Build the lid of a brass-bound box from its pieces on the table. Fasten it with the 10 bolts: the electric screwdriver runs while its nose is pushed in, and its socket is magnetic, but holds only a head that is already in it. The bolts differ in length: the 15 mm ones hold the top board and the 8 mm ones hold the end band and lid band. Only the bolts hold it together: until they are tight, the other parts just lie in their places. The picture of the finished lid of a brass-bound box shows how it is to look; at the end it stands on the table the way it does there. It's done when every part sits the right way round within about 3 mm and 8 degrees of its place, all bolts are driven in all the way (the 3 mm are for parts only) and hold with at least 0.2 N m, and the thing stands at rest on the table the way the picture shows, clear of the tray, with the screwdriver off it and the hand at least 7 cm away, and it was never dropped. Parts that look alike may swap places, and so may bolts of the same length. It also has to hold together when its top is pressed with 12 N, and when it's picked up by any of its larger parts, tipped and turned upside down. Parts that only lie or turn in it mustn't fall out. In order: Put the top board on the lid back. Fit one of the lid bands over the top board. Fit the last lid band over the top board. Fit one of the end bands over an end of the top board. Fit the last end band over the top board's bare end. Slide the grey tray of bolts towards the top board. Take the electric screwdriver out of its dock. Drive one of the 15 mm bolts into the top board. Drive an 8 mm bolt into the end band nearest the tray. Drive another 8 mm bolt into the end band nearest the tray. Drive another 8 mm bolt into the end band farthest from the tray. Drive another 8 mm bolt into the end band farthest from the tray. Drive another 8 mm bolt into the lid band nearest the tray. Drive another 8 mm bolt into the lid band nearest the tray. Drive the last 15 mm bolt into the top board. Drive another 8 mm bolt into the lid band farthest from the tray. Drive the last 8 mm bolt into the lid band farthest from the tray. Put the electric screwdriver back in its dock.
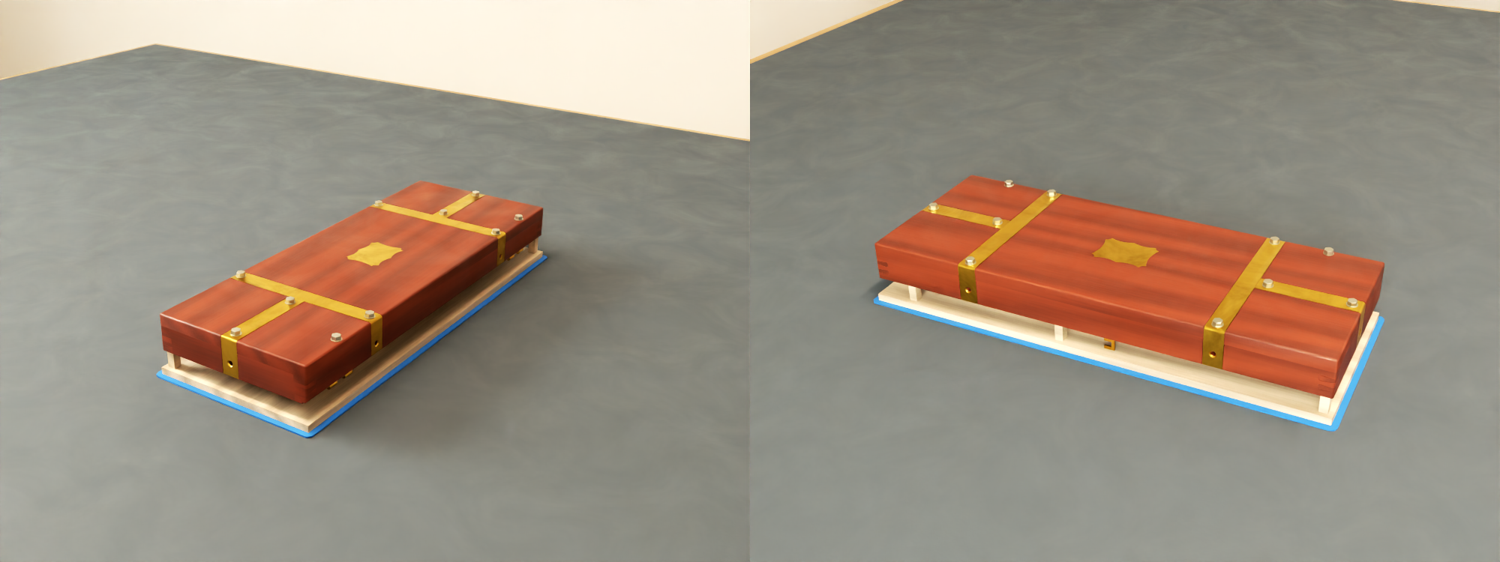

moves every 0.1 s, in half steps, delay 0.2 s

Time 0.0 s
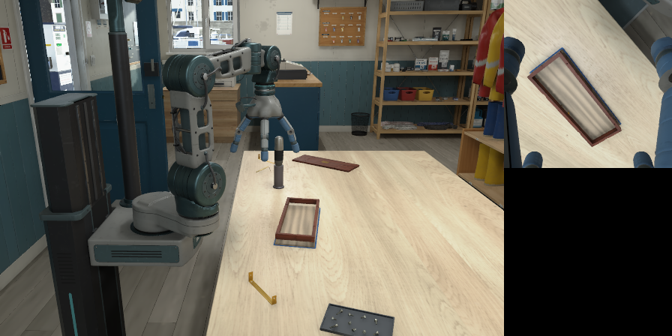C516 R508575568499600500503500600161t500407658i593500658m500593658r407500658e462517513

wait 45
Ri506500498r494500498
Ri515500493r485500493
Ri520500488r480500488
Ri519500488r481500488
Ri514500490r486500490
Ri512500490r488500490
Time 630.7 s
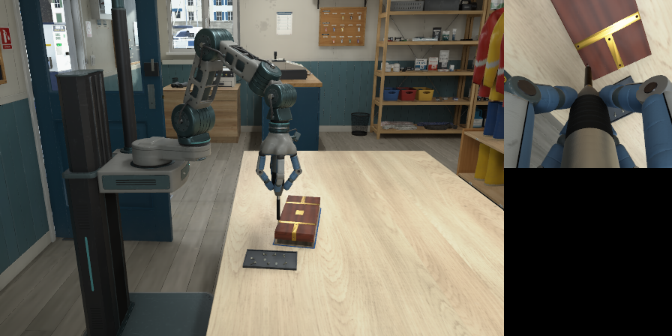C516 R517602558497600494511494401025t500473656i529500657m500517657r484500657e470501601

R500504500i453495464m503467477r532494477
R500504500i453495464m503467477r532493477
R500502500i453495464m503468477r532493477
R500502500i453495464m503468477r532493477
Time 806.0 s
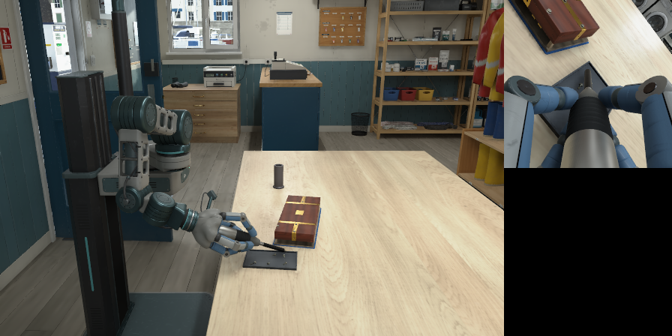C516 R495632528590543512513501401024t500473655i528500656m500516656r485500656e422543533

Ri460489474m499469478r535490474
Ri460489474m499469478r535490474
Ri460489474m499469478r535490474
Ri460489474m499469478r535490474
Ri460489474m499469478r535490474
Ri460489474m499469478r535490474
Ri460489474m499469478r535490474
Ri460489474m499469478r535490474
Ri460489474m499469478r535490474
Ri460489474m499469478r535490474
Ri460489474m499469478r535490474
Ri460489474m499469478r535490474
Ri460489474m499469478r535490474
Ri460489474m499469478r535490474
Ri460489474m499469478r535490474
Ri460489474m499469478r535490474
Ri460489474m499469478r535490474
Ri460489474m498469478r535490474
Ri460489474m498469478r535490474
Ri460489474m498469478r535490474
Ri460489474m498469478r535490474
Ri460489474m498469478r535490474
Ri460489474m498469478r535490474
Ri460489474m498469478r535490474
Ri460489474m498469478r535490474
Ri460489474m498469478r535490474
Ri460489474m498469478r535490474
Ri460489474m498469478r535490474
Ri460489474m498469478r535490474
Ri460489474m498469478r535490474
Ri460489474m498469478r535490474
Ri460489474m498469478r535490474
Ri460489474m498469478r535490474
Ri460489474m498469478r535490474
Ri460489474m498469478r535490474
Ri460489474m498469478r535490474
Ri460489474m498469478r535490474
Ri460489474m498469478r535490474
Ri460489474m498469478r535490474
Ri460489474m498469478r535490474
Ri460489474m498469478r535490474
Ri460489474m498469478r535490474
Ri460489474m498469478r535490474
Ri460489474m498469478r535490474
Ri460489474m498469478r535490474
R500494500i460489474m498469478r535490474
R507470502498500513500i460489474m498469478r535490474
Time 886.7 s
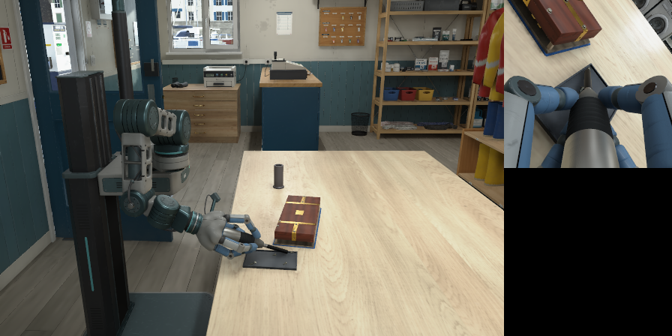C516 R499634528590542513514501401023t500474655i528500656m500516656r485500656e425546531

R510502502t499527485i462491475m493470479r537490471
R508500500500500503500t499527485i462491475m493470479r537490471
R507500502t499527486i462491476m493470480r537490472
R507500502t499527485i462491475m493470479r536490472
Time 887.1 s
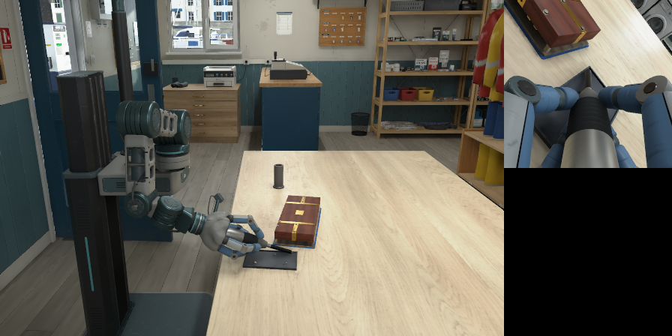C516 R501635529590542513513501401023t500474655i528500656m500516656r485500656e426546531

R506502503t499527485i462491476m493470480r537490472
R507502504503500503500t499527485i462491475m493470479r537490471
R507502504507502504500t499527485i462491475m493470479r537491471
R504502504514504506500t499527485i462491476m493470480r537490472
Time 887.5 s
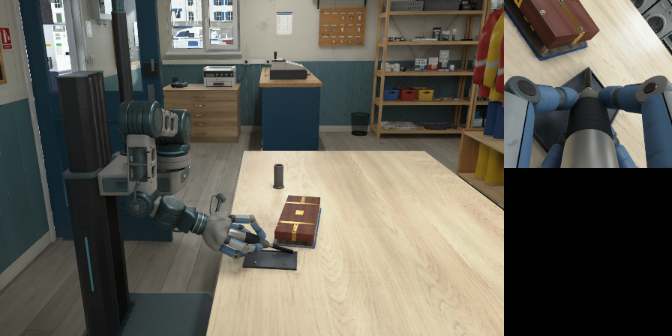C516 R502635529590542512513501401023t500474655i528500656m500516656r485500656e427547531

R504504504524510508500t499527486i462491476m493470480r537490472
R503504506531512510500t499527485i462491476m493470480r537490472
R503502506534514510500t499527485i462491475m493470479r537490471
R503502506535514511500t499527485i462491475m493470479r537490471
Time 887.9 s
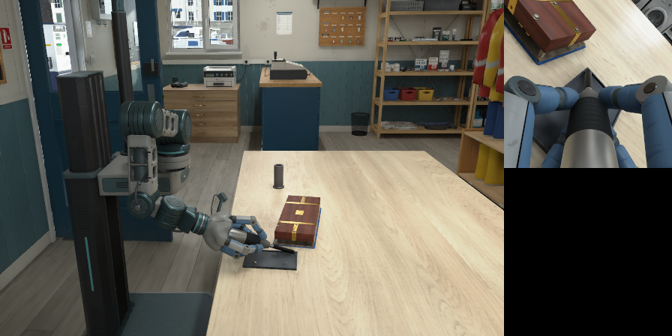C516 R502635529590542512507514401023t500474655i528500656m500516656r485500656e428546531

R503502506535514511500t499527485i462491475m493470479r536490472
R503502506536514510500t499527485i462491475m493470479r536490472
R503504506535514508500t499527486i462491476m493470480r537490472
R503502506534512510500t499527485i462491475m493470479r537490471
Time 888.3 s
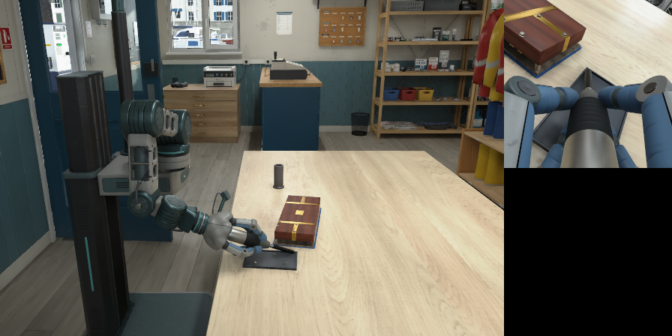C516 R502635530589543513495539408023t500474655i528500656m500516656r485500656e428546531

R503502506535512511500t499526485i462491475m493470479r537490471
R503502506535514511500t499527486i462491476m493470480r537490472
R503502506535514511500t499527485i462491475m493470479r537491471
R503502506535514511500t499526485i462491475m493470479r537491471
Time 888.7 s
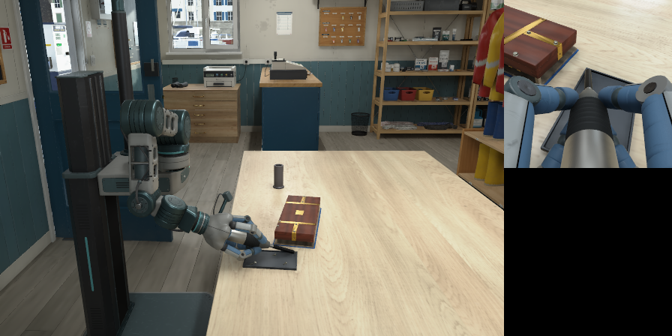C516 R502635530589544515483560422023t500474655i528500656m500516656r485500656e428545531

R503502506535514511500t499526486i462491476m493470480r537491472
R503502506535514508500t499526486i462491476m493470480r537490472
R504504504535514508500t499526485i462491475m493470479r537491471
R504502504531510510500t499526486i462491476m493470480r537490472
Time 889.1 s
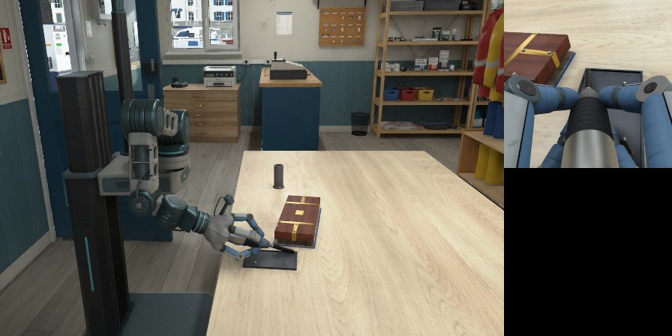C516 R502635530588544516472576441023t500474655i528500656m500516656r485500656e428545531

R503500503521506508500t499526486i462491476m493470480r536490472
R503502503505500506500t499526486i462491476m493470480r537490472
R503502503484492501500t499526486i462491476m493470480r537490472
R504500502472486499500t499526485i462491475m493470479r537491471
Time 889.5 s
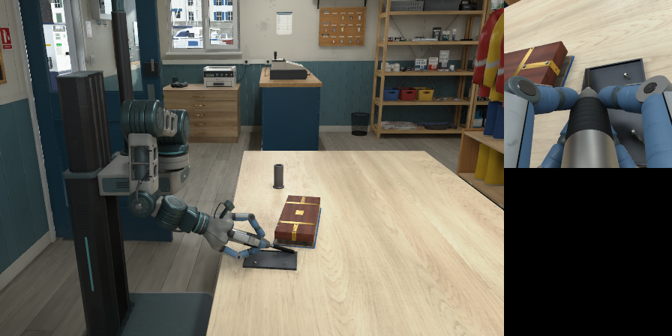C516 R502635531588544517466584458023t500474655i528500656m500516656r485500656e428545531

R503500500468484497500t499526486i462491476m493470480r537490472
R503500500465482497500t499526486i462491476m493470480r536490473
R503500500463482496500t499526486i462491476m493470480r536490473
R503500500465484494500t499526486i462491476m493470480r537490472
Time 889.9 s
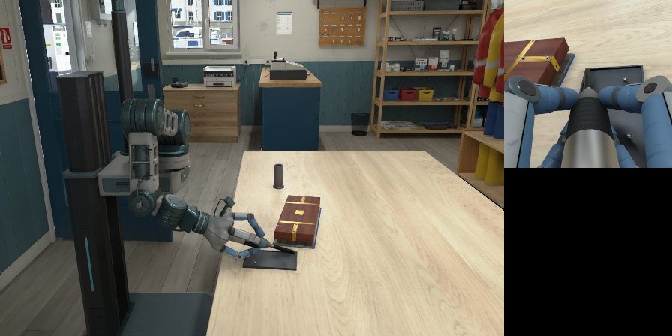C516 R502635530588545516473575440023t500474655i528500656m500516656r485500656e429545531

R504500502466484496500t499526485i462491475m493470479r537490471
R504498502466482496500t499526485i462491475m493470479r536490472
R504500502465482494500t499526486i462491476m493470480r536490473
R504500502465482494500t499527486i462491476m493470480r536490472
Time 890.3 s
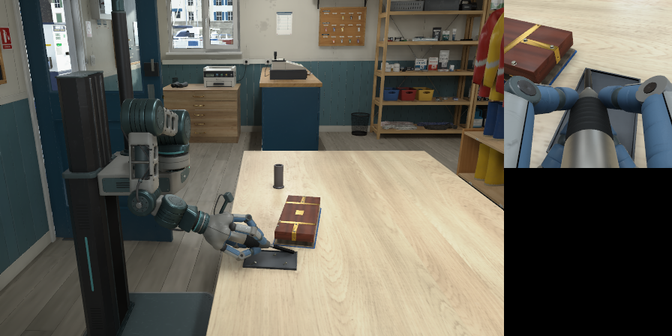C516 R502635530588545514484558420023t500474655i528500656m500516656r485500656e429544532

R504500502466482496500t499527486i462491476m493470480r537490472
R504500502466484496500t499526486i462491476m493470480r537490472
R504500502465484494500t499527486i462491476m493470480r536490472
R504500502465482494500t499527485i462491475m493470479r536490472
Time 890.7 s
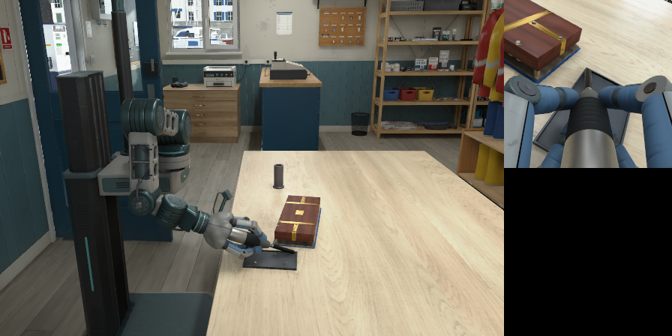C516 R502635529589544513496537407023t500474655i528500656m500516656r485500656e428545532

R504500499466482496500t499526485i462491475m493470479r536490472
R506500500469484496500t499526486i462491476m493470480r536490472
R504498502473486495500t499526486i462491476m493470480r537490472
R504498502480490496500t499526486i462491476m493471480r537490472
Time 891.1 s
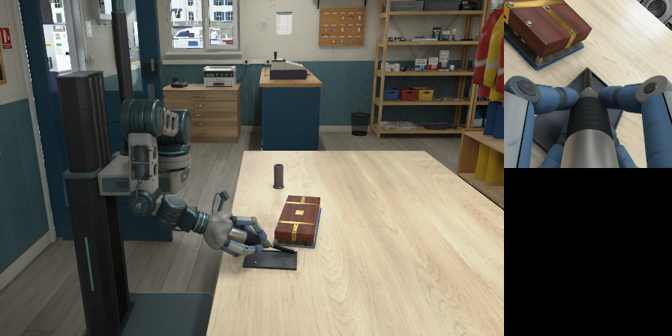C516 R502635529589543512508513401023t500474655i528500656m500516656r485500656e428545532

Rt499527486i462491476m493470480r536490473
Rt499526486i462491476m493470480r536490473
R506500503499498501500t499526486i462491476m493470480r536490473
Rt499526486i462491476m493471480r536490472
